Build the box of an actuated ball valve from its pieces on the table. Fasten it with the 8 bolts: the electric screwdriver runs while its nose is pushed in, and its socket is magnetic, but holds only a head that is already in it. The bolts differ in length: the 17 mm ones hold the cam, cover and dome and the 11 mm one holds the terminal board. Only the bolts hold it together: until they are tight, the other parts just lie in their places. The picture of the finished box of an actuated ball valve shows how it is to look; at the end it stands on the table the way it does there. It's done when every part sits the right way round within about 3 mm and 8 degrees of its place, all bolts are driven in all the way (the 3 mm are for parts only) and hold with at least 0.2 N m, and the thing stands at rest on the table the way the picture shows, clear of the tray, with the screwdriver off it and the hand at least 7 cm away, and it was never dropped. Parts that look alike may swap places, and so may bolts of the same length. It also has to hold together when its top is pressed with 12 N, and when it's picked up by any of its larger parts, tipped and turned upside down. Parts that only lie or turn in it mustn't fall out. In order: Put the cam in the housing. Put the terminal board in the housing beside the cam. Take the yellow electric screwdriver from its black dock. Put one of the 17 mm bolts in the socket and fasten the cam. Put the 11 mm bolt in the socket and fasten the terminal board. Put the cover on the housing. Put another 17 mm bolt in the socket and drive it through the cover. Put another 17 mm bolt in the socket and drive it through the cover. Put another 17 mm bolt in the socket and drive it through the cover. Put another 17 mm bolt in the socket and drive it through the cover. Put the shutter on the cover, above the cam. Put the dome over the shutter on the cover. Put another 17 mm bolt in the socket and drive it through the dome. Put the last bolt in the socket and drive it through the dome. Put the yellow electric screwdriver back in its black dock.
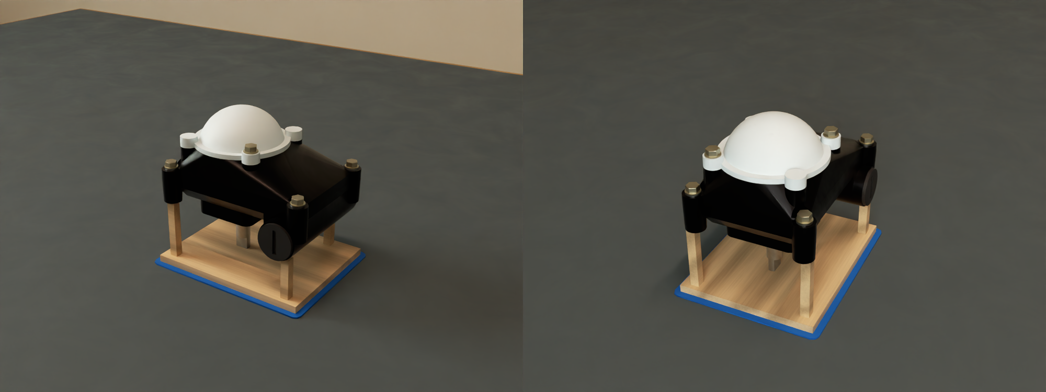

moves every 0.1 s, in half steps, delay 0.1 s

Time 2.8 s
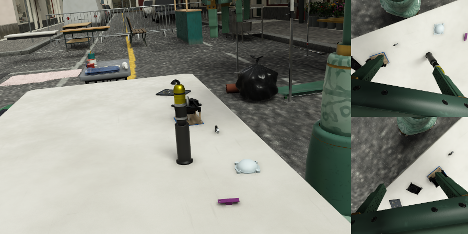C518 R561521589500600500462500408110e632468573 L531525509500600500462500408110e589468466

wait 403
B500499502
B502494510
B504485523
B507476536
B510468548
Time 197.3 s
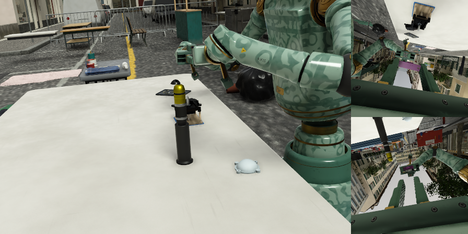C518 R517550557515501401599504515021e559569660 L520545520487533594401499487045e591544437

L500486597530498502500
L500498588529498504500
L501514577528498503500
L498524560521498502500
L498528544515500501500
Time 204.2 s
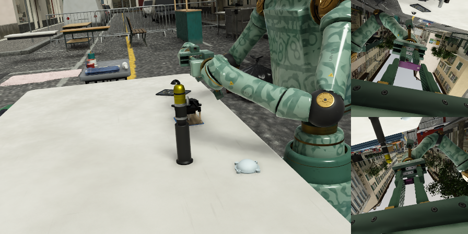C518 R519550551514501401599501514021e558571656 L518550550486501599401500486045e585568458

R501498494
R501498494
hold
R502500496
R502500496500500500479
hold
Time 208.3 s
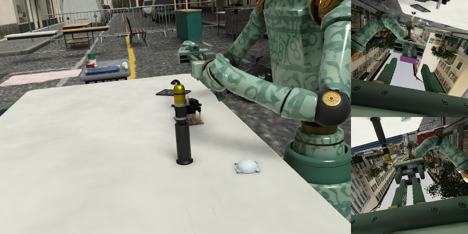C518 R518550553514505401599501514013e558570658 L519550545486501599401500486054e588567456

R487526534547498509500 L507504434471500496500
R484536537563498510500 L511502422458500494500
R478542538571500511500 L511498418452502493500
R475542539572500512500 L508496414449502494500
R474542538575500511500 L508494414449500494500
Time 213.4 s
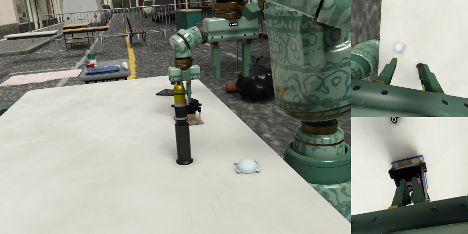C518 R504590574499600499599501517013e525535644 L529543450499600500401499487054e594513428

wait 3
R499500502
R499502502
R499506502
R501506503
R502504501
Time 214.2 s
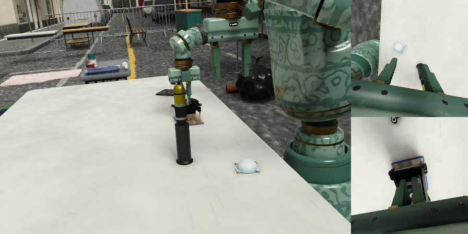C518 R504591574499600499599501516013e525536644 L529543450499600500401499487054e594513428

R502502501
R502502501
R502502501
R500502500
R500498500
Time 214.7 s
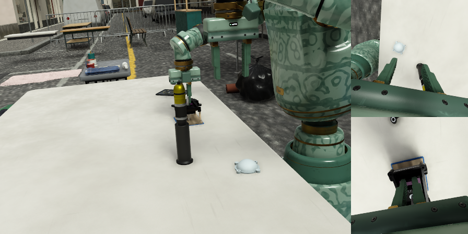C518 R504592575499600499599501517013e526536645 L529543450499600500401499487054e594513428

hold
hold
R502500501
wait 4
R500498500
R500496500
hold
R502498501
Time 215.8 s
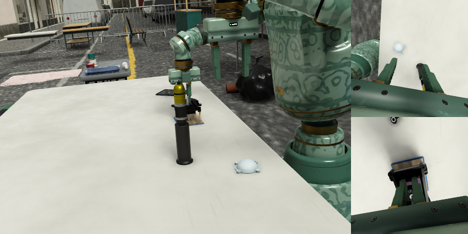C518 R504591575499600499599501517013e525536645 L529543450499600500401499487054e594513428

hold
R502500501
hold
R502500501
R502502501
hold
R499502502
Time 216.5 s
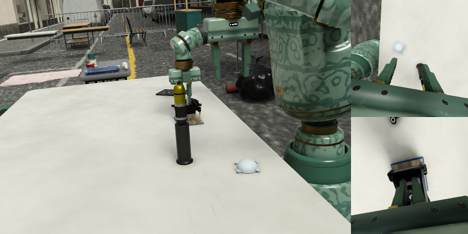C518 R504592575499600499599501517013e526536645 L529543450499600500401499487054e594513428

R500500500
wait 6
R502498501
hold
R500498500
hold
R500496500
R500498500
hold
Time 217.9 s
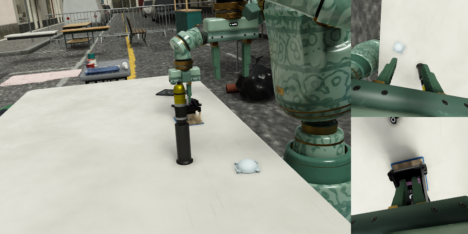C518 R504591575499600499599501517013e525536645 L529543450499600500401499487054e594513428

hold
R502500501
R502502501
hold
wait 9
R500498500500500500514
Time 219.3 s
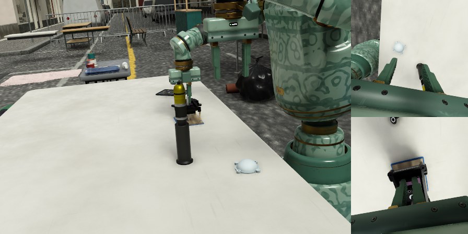C518 R504592575499600499599501517013e526536645 L529543450499600500401499487054e594513428

R500498500501500498507
hold
R500496500
R500494500
R500488500
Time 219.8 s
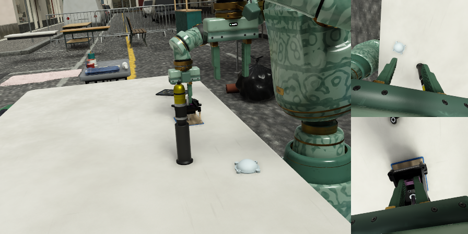C518 R504591575500600499599500517020e525536644 L529543450499600500401499487054e594513428

R502482501
R502476501
R500470500
R501460498
R503456499
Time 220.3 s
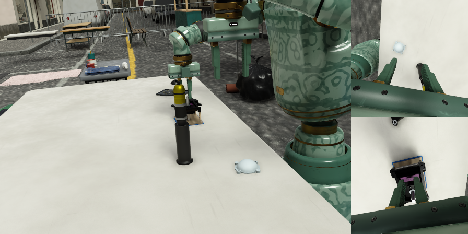C518 R504586575500600499599500516020e524532645 L529543450499600500401499487054e594513428

R503464499
R503476499
R500488500
R500496500
hold
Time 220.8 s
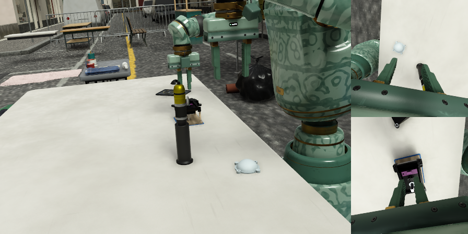C518 R504578574500600499599500517020e523527645 L529543450499600500401499487054e594513428

hold
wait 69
R502496501 L498498499500496500500
R499490502 L493498496500492500500
R499488502 L486498493500484500500
R502488501 L480500487500472500505
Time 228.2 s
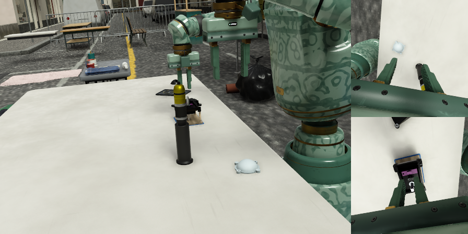C518 R504577574500600499599500517020e523526645 L528543449499600500401499484054e593513428

L476500485500458500500
L472498485500446500500
R502498501 L470498484500438500500
L472500485500434500500
L472500484499434502500
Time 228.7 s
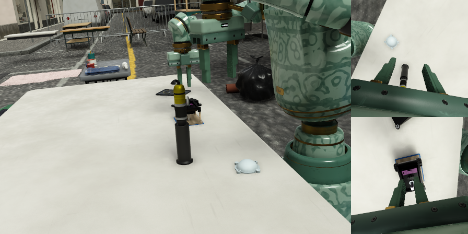C518 R504576575500600499599500517020e523525645 L521543445500600500417500444059e588512430

L472498481497432501500
L473498482500432500500
L476498481500432500500
L476498481499436502500
L474496485499442502500
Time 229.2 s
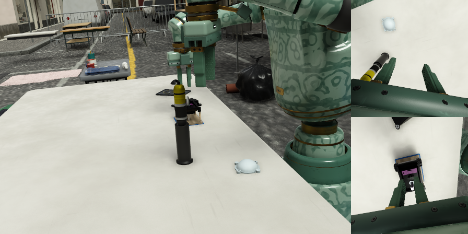C518 R504576575500600499599500517020e523525645 L513543440500600500469500405059e582509432

L475498487500452500500
L475500487500462500500
L480502490497474501500
L488500494499484502500
L495498497
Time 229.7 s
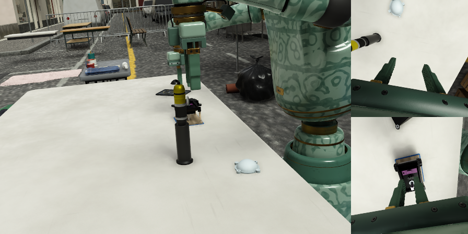C518 R504576575500600499599500517020e523525645 L506543436500600499510499401059e576507435

L498498499500498500500
hold
hold
hold
hold
B500497500
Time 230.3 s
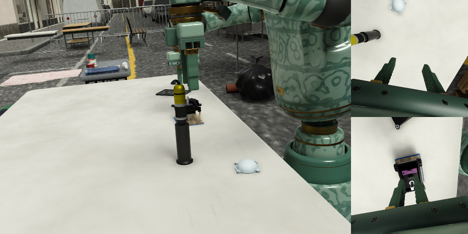C518 R504576575500600499599500517020e523525645 L505543436500600500514500401059e575507436

B500487500
B500473500
B500460500
B500451500
B500446501
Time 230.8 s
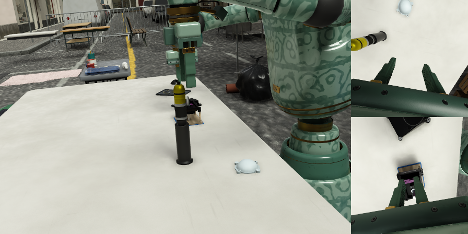C518 R503576585500600499599500517020e521525656 L504543447500600500514500401059e574507447

B500444501
B501446500
B501452500
R501500498 B500462501
B500476500
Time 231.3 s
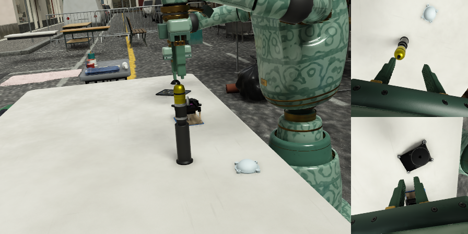C518 R498576614500600499599500517020e517525684 L500543476500600499514499401059e570507475

B500489500
hold
L502502496
hold
hold
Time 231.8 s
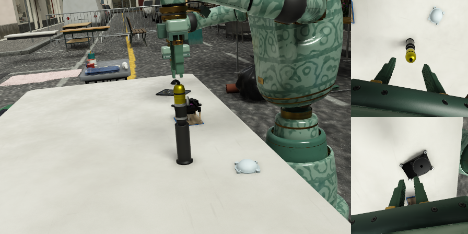C518 R498576620500600499599500517020e516525691 L499543481500600500514500401059e569507481

hold
hold
hold
hold
hold
hold
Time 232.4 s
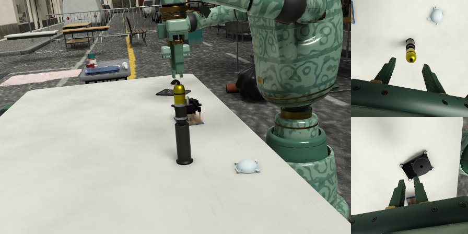C518 R498576620500600499599500517020e516525691 L499543481500600500514500401059e569507481

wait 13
L501504498
L499512497
L500524496
L501540494
L503556495
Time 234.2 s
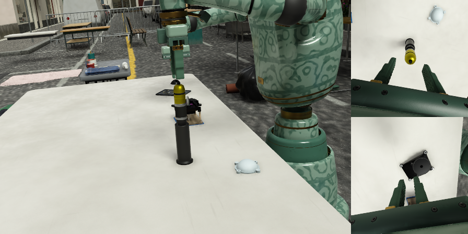C518 R498576620500600499599500517020e516525690 L499547481500600500514500401059e569508481

L504570497
L501568498
L501556498
L500542500
L500528500
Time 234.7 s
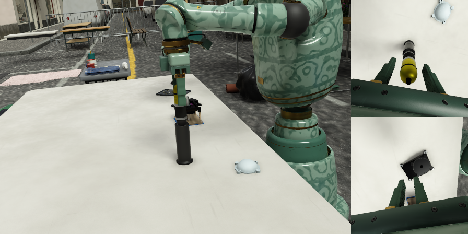C518 R498576620500600499599500517020e516525691 L499565480500600500514500401059e571516480

L500518500
L502512501
L501506503
L501504503
hold
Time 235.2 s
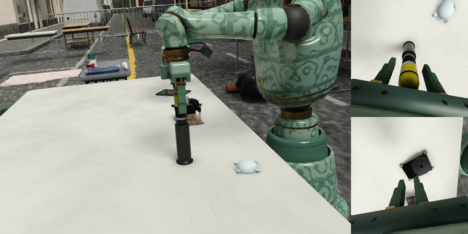C518 R498576620500600499599500517020e516525691 L499569480500600500514500401059e571518481

hold
L502498501500500500460
L502498501500500500460
L500500500500500500460
L500500500500500500490
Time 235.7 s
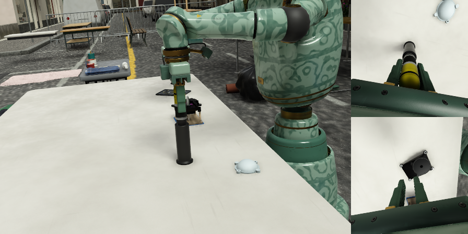C518 R498576620500600499599500517020e516525690 L499569480500600500514500401031e571518481

L500500500500500500490
L500500500500500500490
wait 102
R501500503500498500500 L500498500
R499500511500494500500 L502496501
R498502521500488500500 L502490501
R497504532500480500500 L502482501
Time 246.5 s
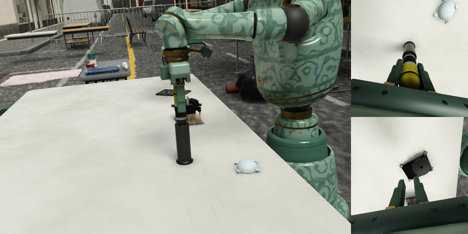C518 R497576621500600499598500519020e516525691 L499569480501600500514500401031e571518481

R496506543500468500503 L502474501
R492504554500454500500 L502466501
R490504560500444500494 L504456502
R491508561499438502500 L504442502
R494510560501432503500 L502426501
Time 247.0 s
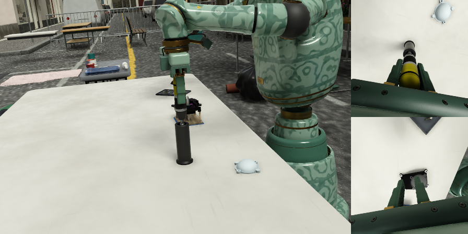C518 R495577633501600499585500552017e521528701 L499562480500600500514500401031e571515480

R494510555502430501500 L502410501
R493510553500430500500 L503404508500498500500
R496508552500430500500 L503414529500494500500
R496506552502428501496e527522527 L506432555500490500500
R493506548502428501500 L509454579500488500500
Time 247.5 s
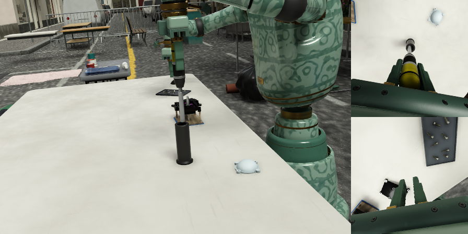C518 R494580649501600499535501594017e528533712 L500540483500600500516500401031e569505481

R491506547500428500500 L507472596500488500500
R492506550500428500500 L505484604500490500500
R493506553499428502500 L503488607501490498500
R495506554501430503500 L505490608503490499500
R494508555502430501500 L507490609502490501500
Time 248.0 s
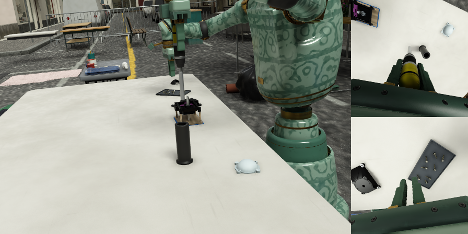C518 R491582663501600499467501594013e535538719 L501532508500600499526499404031e566498484

R493508557500432500500 L507490605500490500500
R492506559500436500500 L503490603501490498500
R491506556500442500500 L504490601503492499500
R491506552502450501500 L507490600502492501500e462484539
R496506543502462501500 L506490602502492501500
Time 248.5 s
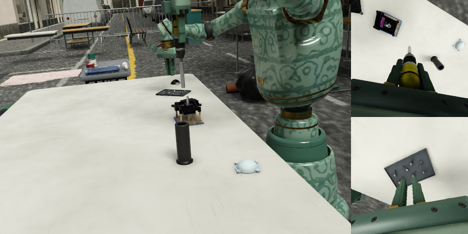C518 R489584678501600500418501558013e543540725 L502530536501600500535499406031e557491493

R497506537500474500500 L505492604500492500500
R495504527500484500500 L506490602500492500500
R498502517500490500500 L507492600502492501500
R499500506 L504490601502492501500
L503488600502494501500e465482572
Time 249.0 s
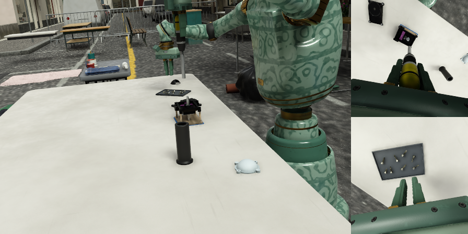C518 R487586687501600500407501537013e546541728 L503528564500600499542499409031e547485508

Re503502495 L505488595502496501500
L507490582502496501500
L508490567
L506494550500498500500e486498540
L501494534500498500500
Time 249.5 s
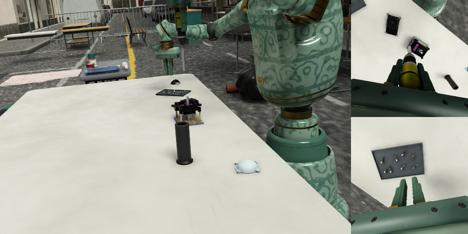C518 R487586687501600500407501537013e546541727 L505526588500600500546500411031e540479526

L502496519
hold
L502496501
hold
hold
hold
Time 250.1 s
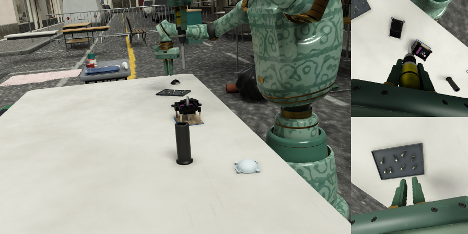C518 R487586687501600500407501537013e546540727 L505525593500600500547500412031e538479530

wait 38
R503500499500502500500
R504500497500508500500
R505500496500516500500
R506500492500528500500
R508502488502542501503
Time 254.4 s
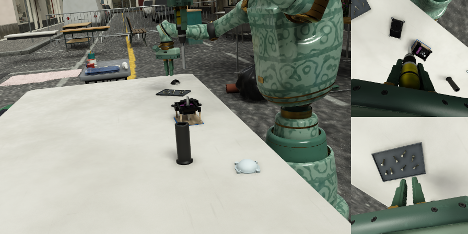C518 R488586687501600500411501545013e547540727 L505525593500600500547500412031e538479530

R511502488502560501500
R514504487500572500495
R514504487500578500500
R512502486500582500500
R512500486500582500500
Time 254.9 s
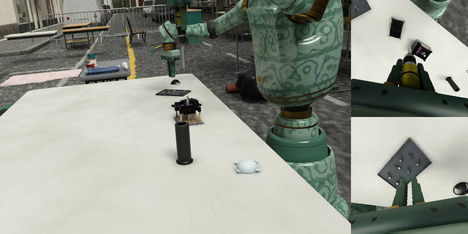C518 R491587683501600501455500589011e546538728 L505525593500600500547500412031e538479530

R513500489500582500500
R513500489500584500500
R512500490500584500503
R510500489500582500500
R510502489500582500495
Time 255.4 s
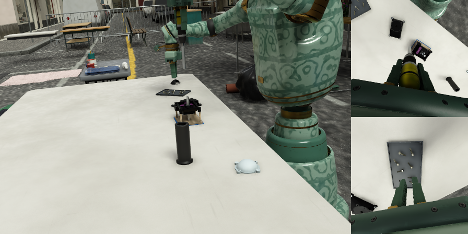C518 R494588680501600500533500595014e546536729 L505525593500600500547500412031e538479530

R510504489500582500500
R509502491500582500500
R509502491500584500500
R510504489500584500500
R509506491500582500500
